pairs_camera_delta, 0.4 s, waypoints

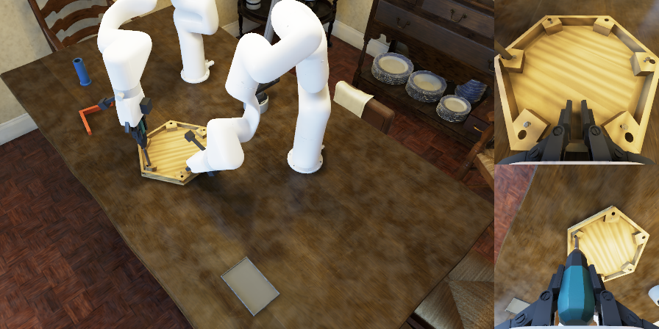R -335 -113 1228, 0 64 76, 21 -75 63, 33. L -185 -11 1374, -53 5 84, 69 -55 47, 12. Camera 1084, 0 -64 -77

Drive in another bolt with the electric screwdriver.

R: position x=-2 y=-2 z=-10 rotation rx=-0.1 ry=+0.0 rz=+0.0 grip=-13 | L: grip=+1
